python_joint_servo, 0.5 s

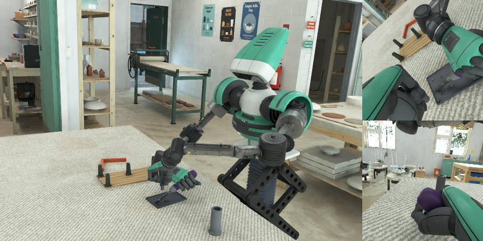R joints 43 18 -49 75 109 -72 -50, 405 73 47, -53 46 -71, 19 88 43, 0, tips 36 62 104, 20 35 72, 6 36 69, -9 32 63, -22 31 60. L joints 81 35 -79 74 105 -61 -51, 576 85 94, 0 1 -100, -16 99 1, 0, tips 21 -44 81, 17 -48 124, 6 -43 74, -10 -40 66, -22 -39 60. Torso joints 228. Base. Camera 1114 1171 686, -47 -84 -25, -88 48 5
right.servo_j([0.759, 0.322, -0.855, 1.307, 1.901, -1.261, -0.872])
right.gripper.move(0.000)
right.move_thumb(0.036, 0.062, 0.104)
right.move_index(0.020, 0.035, 0.072)
right.move_middle(0.006, 0.036, 0.069)
right.move_ring(-0.009, 0.032, 0.063)
right.move_little(-0.022, 0.031, 0.060)
left.servo_j([1.417, 0.616, -1.381, 1.285, 1.825, -1.069, -0.895])
left.gripper.move(0.000)
left.move_thumb(0.021, -0.044, 0.081)
left.move_index(0.017, -0.048, 0.124)
left.move_middle(0.006, -0.043, 0.074)
left.move_ring(-0.010, -0.040, 0.066)
left.move_little(-0.022, -0.039, 0.060)
torso.move(0.228)
base.move(0.000, 0.000, 0.000)

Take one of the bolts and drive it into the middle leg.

right.servo_j([0.782, 0.316, -0.870, 1.293, 1.886, -1.289, -0.851])
right.move_thumb(0.034, 0.065, 0.102)
right.move_index(0.021, 0.045, 0.055)
right.move_middle(0.006, 0.045, 0.056)
right.move_ring(-0.011, 0.044, 0.054)
right.move_little(-0.021, 0.040, 0.049)
left.servo_j([1.416, 0.616, -1.381, 1.284, 1.825, -1.069, -0.896])
left.move_index(0.017, -0.048, 0.125)
